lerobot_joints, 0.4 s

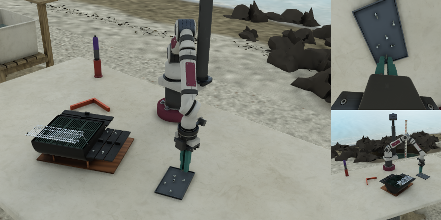R joints -43 49 89 -16 52 36, 329 299 35, -1 -5 -100, -9 -99 5, 6. Camera 1178 902 839, -68 -55 -49, -64 77 1
{"j1.pos": -43.1, "j2.pos": 48.7, "j3.pos": 89.3, "j4.pos": -15.8, "j5.pos": 51.6, "j6.pos": 36.4, "grip.pos": 8}

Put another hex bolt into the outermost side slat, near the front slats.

{"j1.pos": -44.0, "j2.pos": 50.3, "j3.pos": 83.1, "j4.pos": -36.3, "j5.pos": 74.3, "j6.pos": 10.7, "grip.pos": 17}
